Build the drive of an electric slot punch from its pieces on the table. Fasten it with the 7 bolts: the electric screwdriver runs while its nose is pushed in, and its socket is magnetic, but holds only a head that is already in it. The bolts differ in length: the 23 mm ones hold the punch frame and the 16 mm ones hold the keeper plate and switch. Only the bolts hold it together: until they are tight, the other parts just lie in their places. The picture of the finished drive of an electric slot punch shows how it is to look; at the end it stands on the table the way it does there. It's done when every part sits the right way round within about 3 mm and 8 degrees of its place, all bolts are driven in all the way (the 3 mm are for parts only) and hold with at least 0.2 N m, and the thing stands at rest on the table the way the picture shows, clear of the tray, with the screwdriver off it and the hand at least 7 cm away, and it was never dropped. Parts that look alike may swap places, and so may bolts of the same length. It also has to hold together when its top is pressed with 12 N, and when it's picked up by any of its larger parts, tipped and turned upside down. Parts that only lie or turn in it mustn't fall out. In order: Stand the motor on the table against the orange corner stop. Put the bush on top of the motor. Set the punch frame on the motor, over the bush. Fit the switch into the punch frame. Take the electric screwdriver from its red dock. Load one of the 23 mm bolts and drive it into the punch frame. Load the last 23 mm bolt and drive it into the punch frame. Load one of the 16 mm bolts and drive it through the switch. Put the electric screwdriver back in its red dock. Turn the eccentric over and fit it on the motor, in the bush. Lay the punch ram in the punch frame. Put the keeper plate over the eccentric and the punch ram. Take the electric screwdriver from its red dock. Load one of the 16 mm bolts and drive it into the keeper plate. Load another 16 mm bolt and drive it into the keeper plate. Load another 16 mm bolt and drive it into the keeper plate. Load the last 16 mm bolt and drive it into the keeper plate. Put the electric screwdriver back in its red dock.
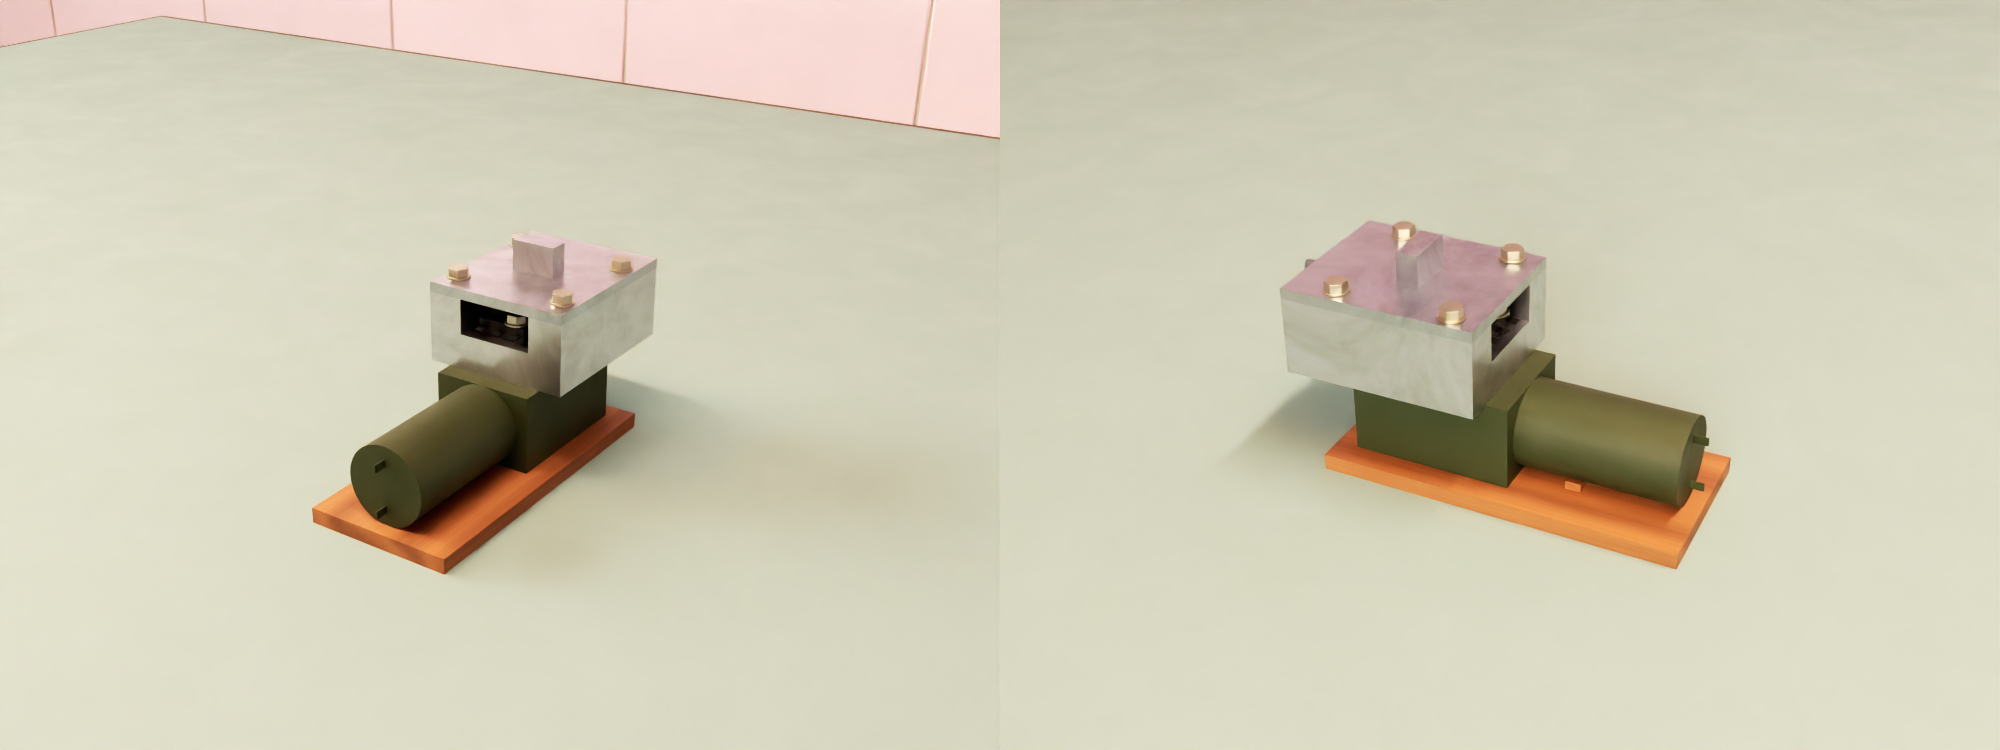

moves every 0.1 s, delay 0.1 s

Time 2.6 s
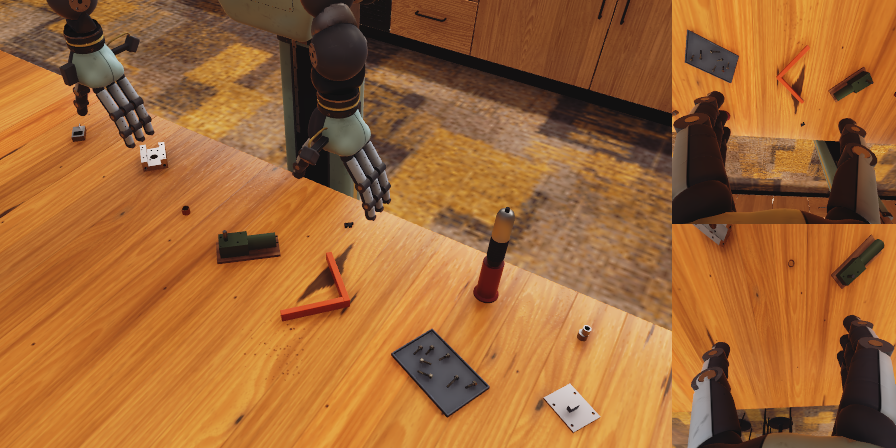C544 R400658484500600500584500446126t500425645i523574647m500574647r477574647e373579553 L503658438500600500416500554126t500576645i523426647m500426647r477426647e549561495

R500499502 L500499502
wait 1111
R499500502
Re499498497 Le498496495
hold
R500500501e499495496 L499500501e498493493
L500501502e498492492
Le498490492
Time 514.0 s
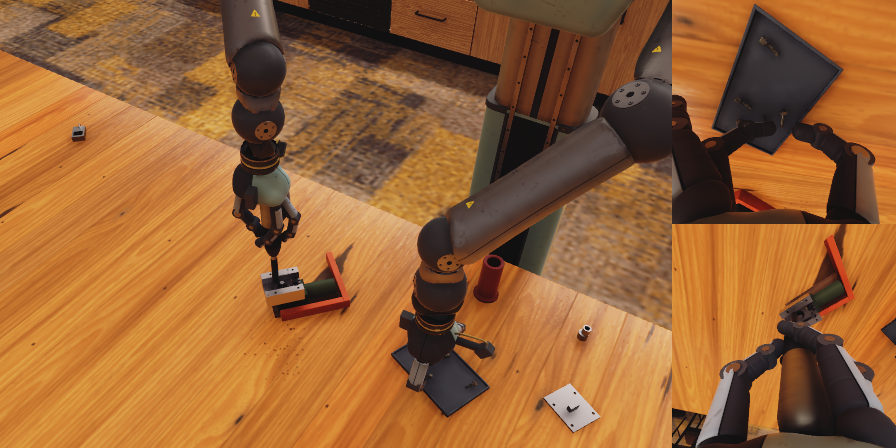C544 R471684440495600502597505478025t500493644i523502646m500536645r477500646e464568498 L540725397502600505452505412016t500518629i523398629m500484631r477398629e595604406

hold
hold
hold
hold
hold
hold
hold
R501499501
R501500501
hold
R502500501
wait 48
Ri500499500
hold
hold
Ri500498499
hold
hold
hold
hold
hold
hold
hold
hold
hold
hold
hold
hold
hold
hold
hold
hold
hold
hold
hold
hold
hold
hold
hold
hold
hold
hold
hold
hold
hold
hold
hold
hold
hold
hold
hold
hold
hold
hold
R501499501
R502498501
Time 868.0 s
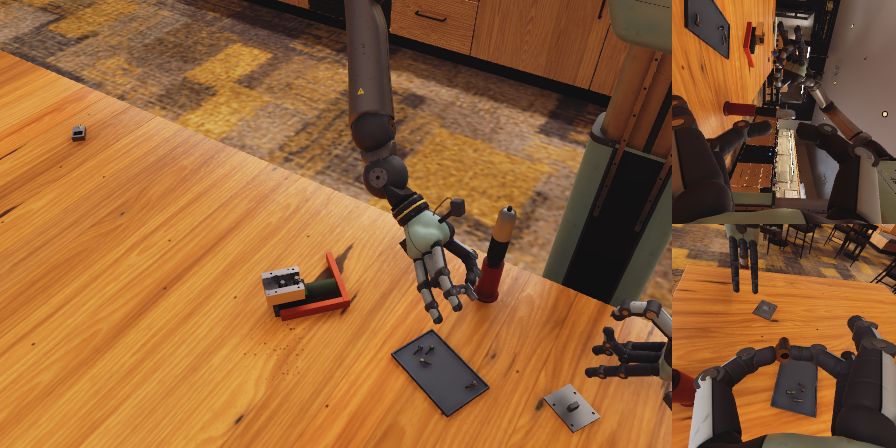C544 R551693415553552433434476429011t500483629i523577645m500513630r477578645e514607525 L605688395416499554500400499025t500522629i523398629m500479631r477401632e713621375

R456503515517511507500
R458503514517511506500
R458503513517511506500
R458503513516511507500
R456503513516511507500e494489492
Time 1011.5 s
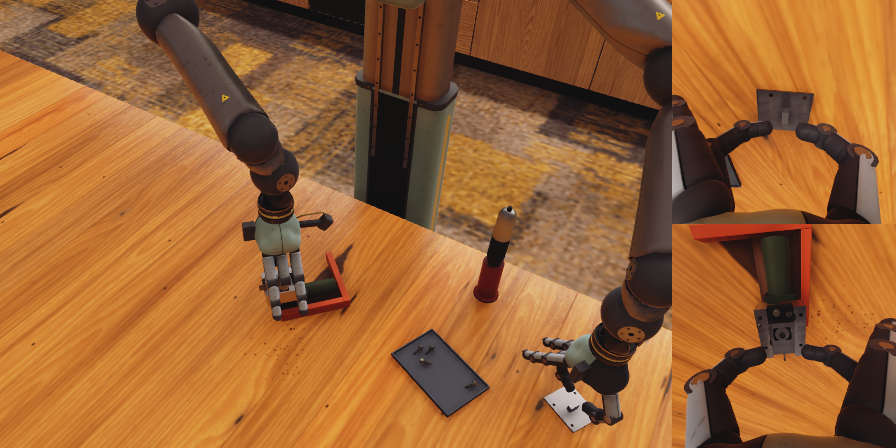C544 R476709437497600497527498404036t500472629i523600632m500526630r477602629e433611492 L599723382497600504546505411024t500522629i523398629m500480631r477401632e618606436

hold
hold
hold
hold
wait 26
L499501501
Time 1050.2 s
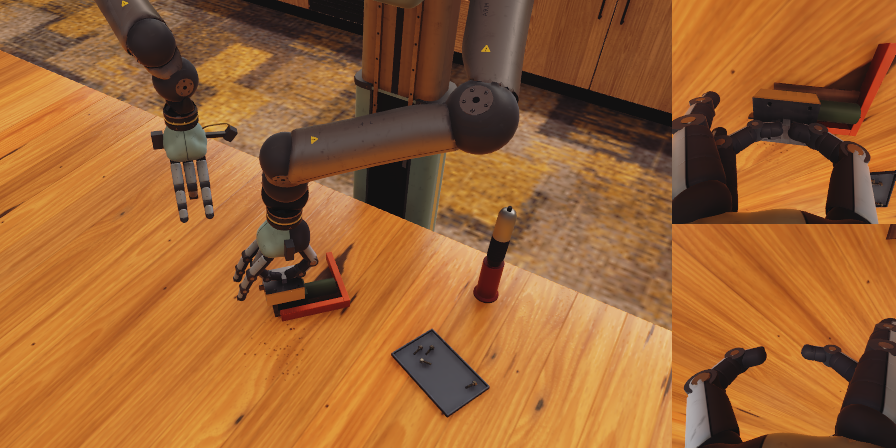C544 R432694481497600496527497404036t500472629i523600632m500526630r477602629e388591532 L477713438492600498596508527004t500514629i523422645m500492631r477422645e550615424

Li500486492m500491500r500483490
Lt500504500i500484490r500484490
Li500488491r500490492
Li500491493r500493494
Li500496496r500496496
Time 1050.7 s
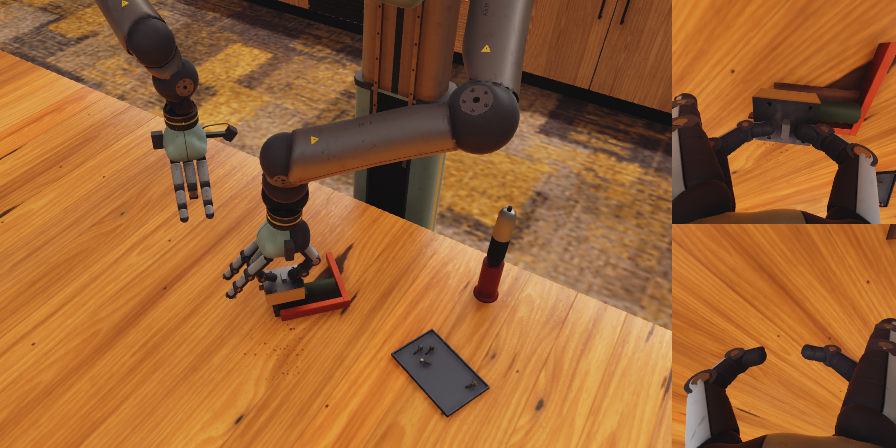C544 R432694481497600496527497404036t500472629i523600632m500526630r477602629e388591532 L477713438492600498596508527019t500519629i523401632m500483631r477401632e551615424

L501499501
L501498501r500498499
L501495501
L501492500
L500489500
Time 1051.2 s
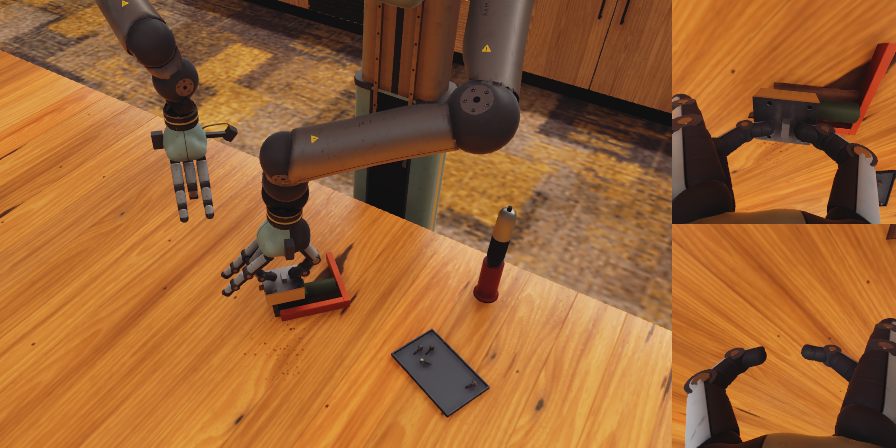C544 R432694481497600496527497404036t500472629i523600632m500526630r477602629e388591532 L477712438492600498596508527020t500520629i523402633m500482631r477397629e551614424

L500486501
L501486501
L501490501
L501494501
hold
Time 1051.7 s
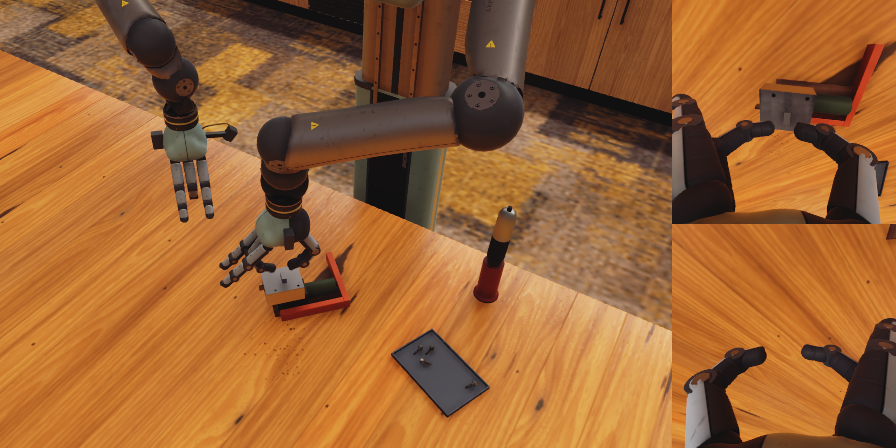C544 R432694481497600496527497404036t500472629i523600632m500526630r477602629e388591532 L477706438492600498596508527020t500520629i523402633m500482631r477397629e551612422

hold
hold
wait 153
L501497500
L501494500e498494497
L501490501
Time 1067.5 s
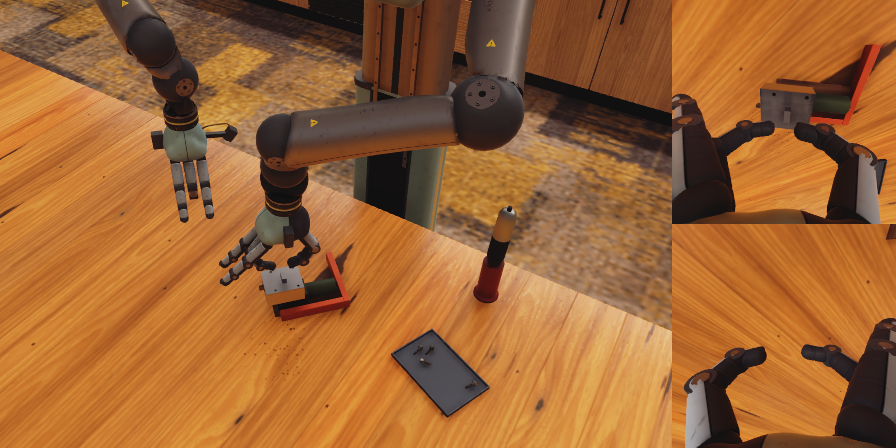C544 R432694481497600496527497404036t500472629i523600632m500526630r477602629e388591532 L477705438492600498596508527020t500520629i523402633m500482631r477397629e551611422

L501487501e497489495
L501486500
L501487500e497486494
L501490501
L501493500e496490497
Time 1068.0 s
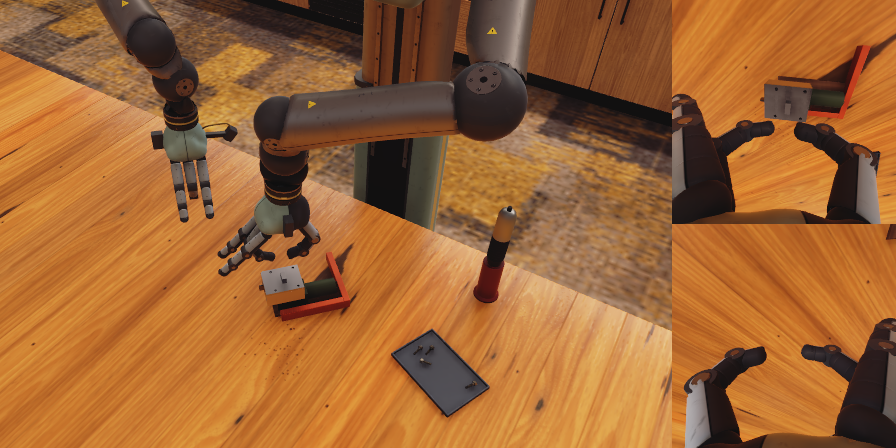C544 R432694481497600496527497404036t500472629i523600632m500526630r477602629e388591532 L477698438492600498596508527020t500520629i523402633m500482631r477397629e550605419

hold
hold
hold
hold
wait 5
B499503500
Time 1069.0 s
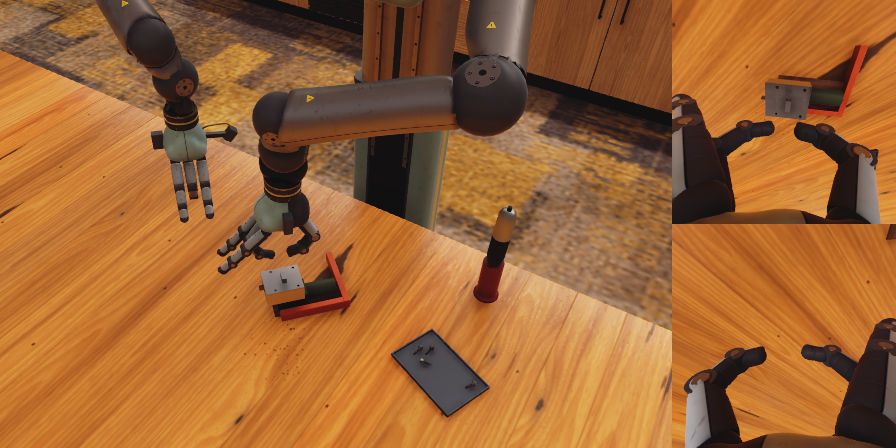C544 R432694481497600496527497404036t500472629i523600632m500526630r477602629e388591531 L477698438492600498596508527020t500520629i523402633m500482631r477397629e550604419

B497511500
B495522500
B492533500
B489543500
B487551500
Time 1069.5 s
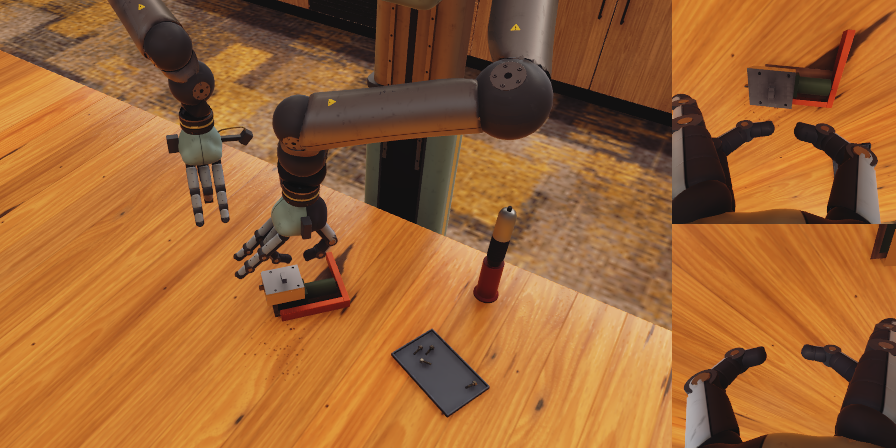C544 R444694477497600496527497404036t500472629i523600632m500526630r477602629e402591527 L490698433493600498596508527020t500520629i523402633m500482631r477397629e563604414

B485557500
B485560500
B484562500
B484562500
B484562500
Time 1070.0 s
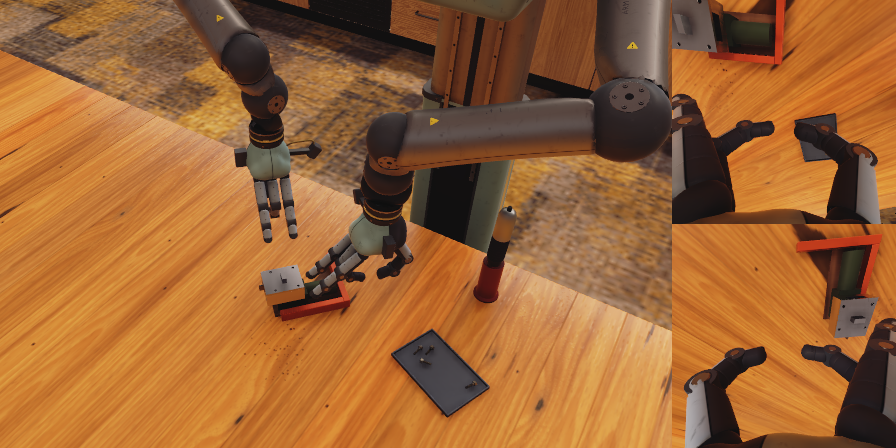C544 R477694466497600496527497404036t500472629i523600632m500526630r477602629e434591516 L523698423492600498596508527020t500520629i523402633m500482631r477397629e595604403

B486558500
B487552500
B489544500
B491535500
B493526500
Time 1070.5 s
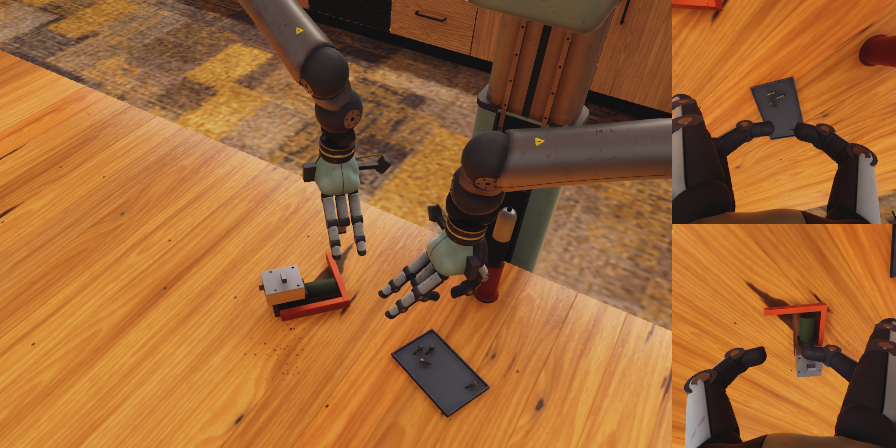C544 R504694457496600497527498404036t500472629i523600632m500526630r477602629e460591507 L550698413492600498596508527020t500520629i523402633m500482631r477397629e621604394

B496515500
hold
hold
hold
L500499501
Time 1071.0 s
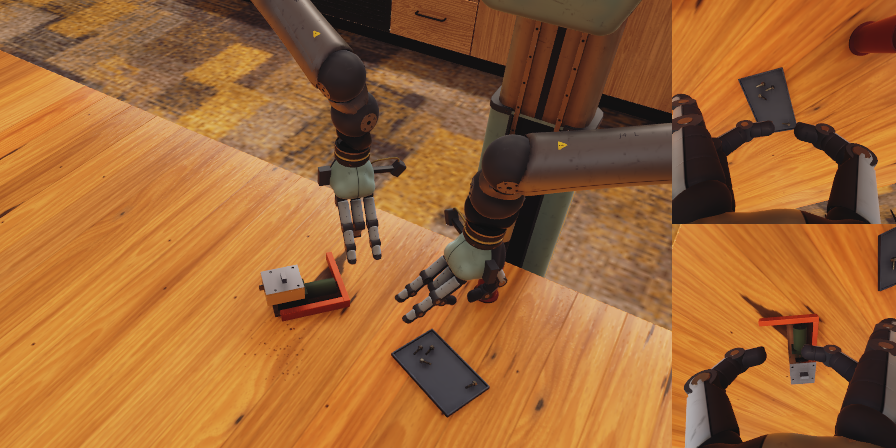C544 R507695456497600497527498404036t500472629i523600632m500526630r477602629e464591506 L553698413492600498596508527020t500520629i523402633m500482631r477397629e625604393

hold
hold
hold
hold
hold
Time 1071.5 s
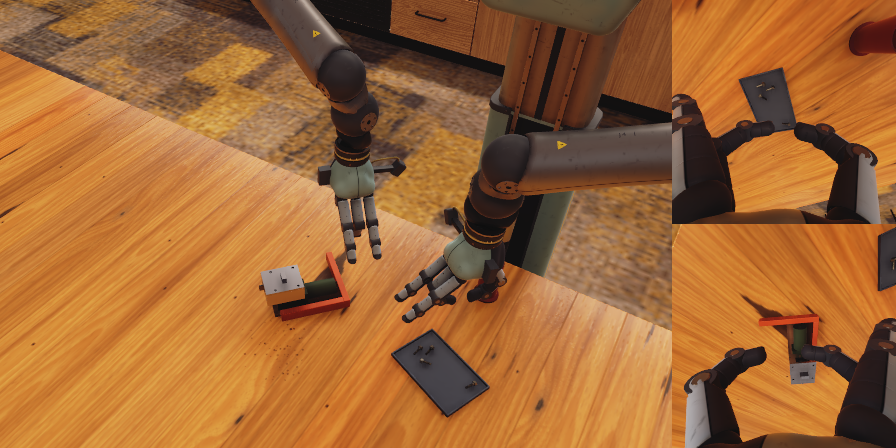C544 R507694456497600496527497404036t500472629i523600632m500526630r477602629e464590506 L553698412492600498596508527020t500520629i523402633m500482631r477397629e625604393

hold
hold
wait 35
Rm500500501
Rt500495506i500499500m500505506r500496503
Rt500481515i500490507m500520515r500488510
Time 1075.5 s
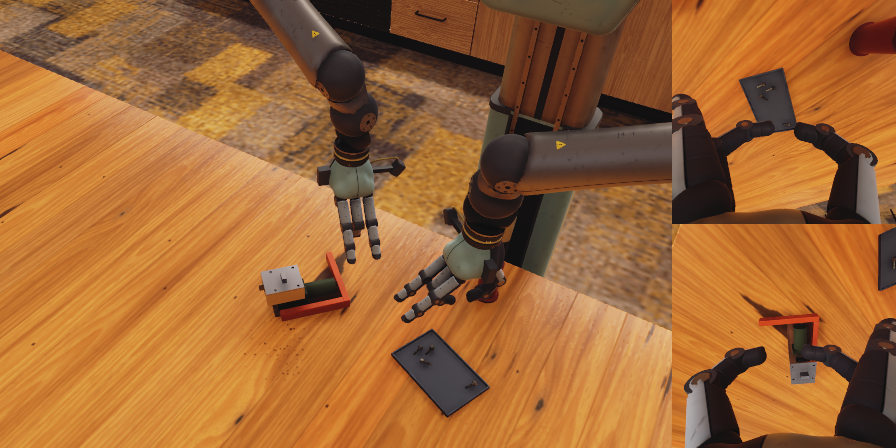C544 R507694456497600496527497404038t500472630i523600632m500527632r477602630e464591506 L553698413492600498596508527020t500520629i523402633m500482631r477397629e625604393

Rt500463517i500481512m500537516r500478514
Rt500462512i500483510m500541510r500477514
Rt500468503i500490505r500484509
Rr500490504
Rt500491498i500502498m500505499r500495502
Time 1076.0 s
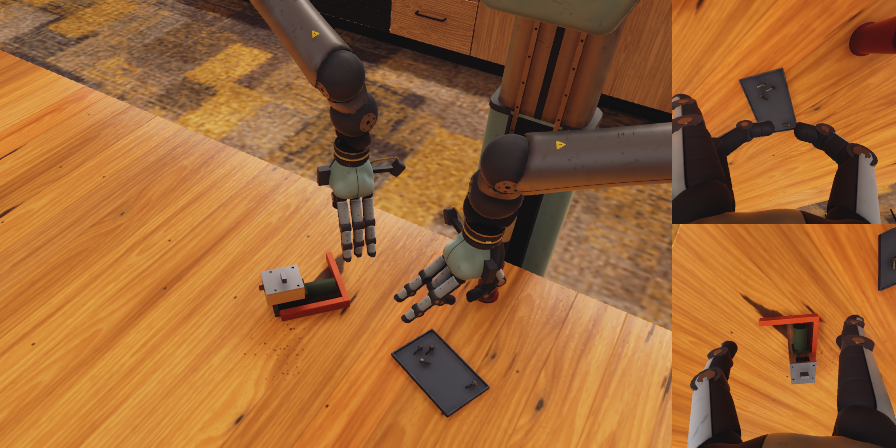C544 R507694456497600496527497404126t500428646i523575648m500572647r477577646e464591506 L553698413492600498596508527020t500520629i523402633m500482631r477397629e625604393

Ri500504497
Rm500501500
Ri500505497
hold
Ri500505497
Ri500505497
Ri500505497
Ri500505497
Ri500505497
Ri500505497
Ri500505497
Ri500505497
Ri500505497
Ri500505497
Ri500505497
Ri500505497
Ri500505497
Ri500505497
Ri500505497
Ri500505497
Ri500505497
Ri500505497
Ri500505497
Ri500505497
Ri500501498
R504495500500499500500t500504502i500500499m500498501r500498501 L500501500500503500500
R508490500500498500500t500508503i500498499m500495502r500496502 L500503500500506500500t500499500
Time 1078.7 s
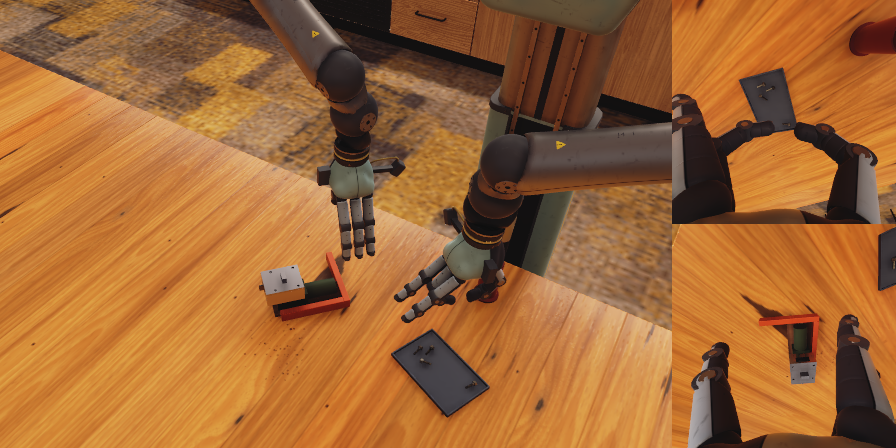C544 R508694456497600497528498404126t500425645i523570650m500574647r477574647e464590506 L553698412492600498596508525020t500520629i523402633m500482631r477397629e625604393

R514483498500496500500t500514504i500496499m500492502r500492502 L499506500500511500500
R519477497500494500500t500514504m500493502r500493502 L497509500500515500500
R526471495501492500500t500515504i500495500m500492502r500492502e507475473 L495512500499521500500
R533468495501490500500t500510502i500497500m500495501e512462463 L494514500499525500500
R538468495501489500500t500509501i500497500m500495501r500495501e517460460 L494515499500527499500t500498499i500496497m500504498r500501501
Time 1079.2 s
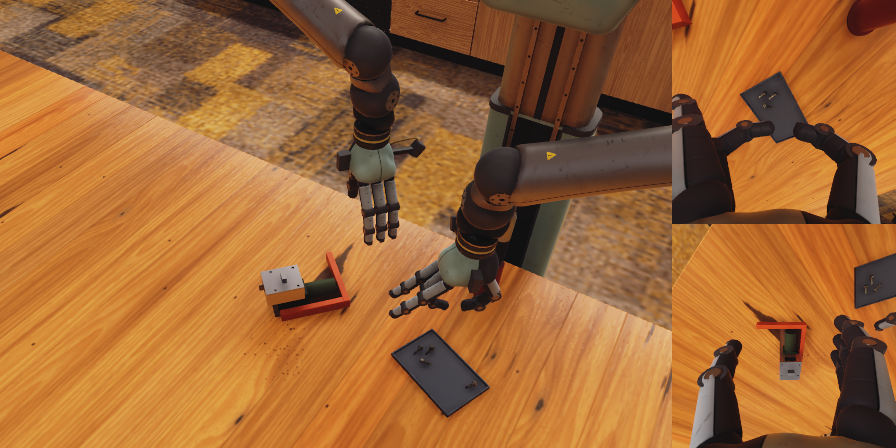C544 R519681454498600496540498408105t500442650i523564650m500564650r477564650e467580495 L550704412493600500599507492019t500519629i523402633m500482631r477397629e622604395

R540471497501488500500t500504500i500499500m500498500r500498500e520467462 L494515499500528499500t500496498i500499500m500507497r500504504
R541474497501487500500t500505500i500498500m500497500r500497500e523475464 L494515499500528500500t500495498i500504503m500509496r500508506
R543477496502487499500t500503498i500498499r500498499e529473464 L494516499500528500500t500500501i500497497m500499501r500499499
R544479494502487499500t500505499i500496500m500496500r500496500 L493514499499527500500i500496496
R546482494501486499500t500503498i500497499m500497499r500497499e533486467 L494515501499527500500i500495496e482499507
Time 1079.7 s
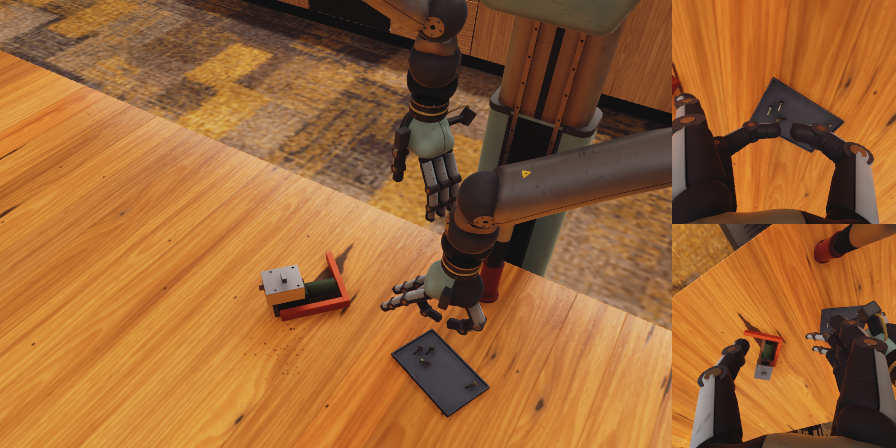C544 R542668451499600498560500420093t500449650i523560650m500559650r477560650e481564475 L547713412495600503582506443012t500517628i523403634m500487629r477400631e614605397

R547486493501485499500t500505498i500495499m500495499r500495499 L493514500499527500500
R545493494501485500500 L495516499500525500500
R542501494501486500500t500506498i500494499m500495499r500494499 L498515498500521500500i500496497
R539506493501488499500t500508498i500493499m500493499r500493499 L503510495500516500500
R533509495500490499500t500509498i500493499m500493499r500493499 L511503491500510500500
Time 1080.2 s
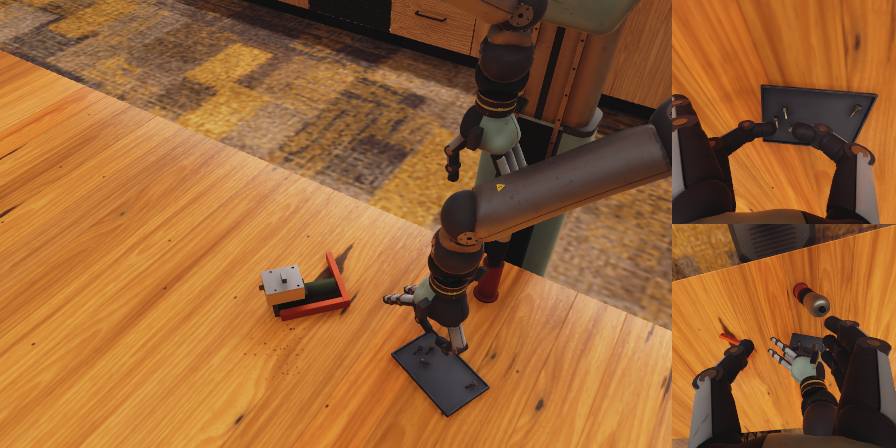C544 R565665447500600500579501439078t500456647i523552648m500552648r477552648e501564460 L545721410497600505551506414016t500518629i523399631m500484630r477398629e607605400

R525509498500493499500t500510497i500492499m500492499r500492499e521506489 L519496487499505500500
R515508500500496500500t500510497i500492499m500492499r500492499 L529491482499503500500i500498498e523489485
R507506500500498500500t500509497i500491499m500491499r500491499 L535488477500501500500
Rt500514496i500485498m500485498r500485498 L538487475
Rt500492500i500498499m500498499r500498499 L540490476i500497497
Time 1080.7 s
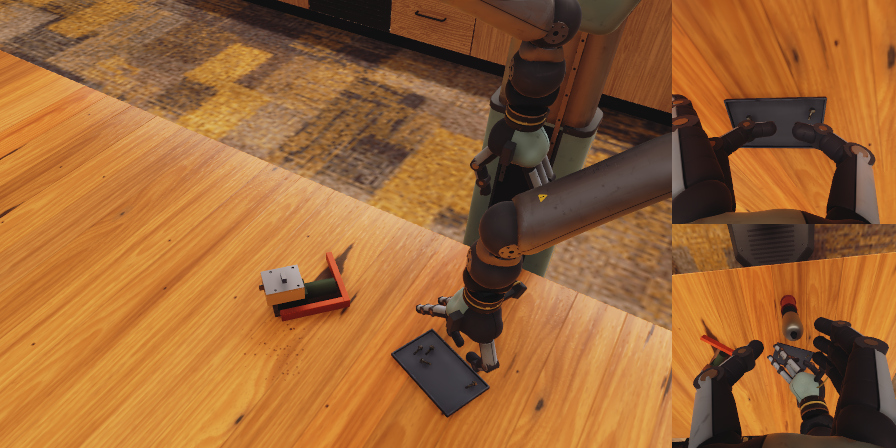C544 R573669446500600501584501445052t500469644i523539647m500539647r477539647e508566456 L561717399497600505546505412016t500518629i523399631m500484630r477398629e621599392

Rt500489501i500501500m500501500r500501500 L540491475i500497497
L541494475
L541496475e531489493
L541498475
L538501475
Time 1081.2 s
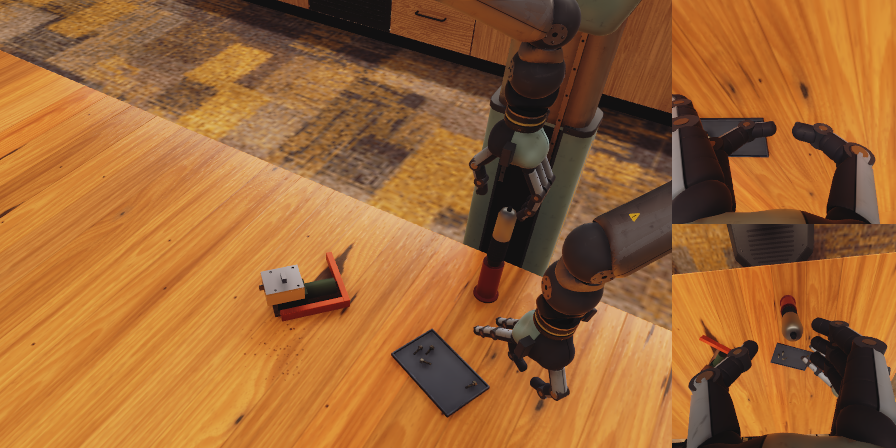C544 R573669446500600501584500445062t500459645i523539647m500539647r477539647e508566456 L583714385497600505546505412016t500518629i523399631m500484630r477398629e641593388

L538503475
L532504480
L526504485
L518503490
L511502494
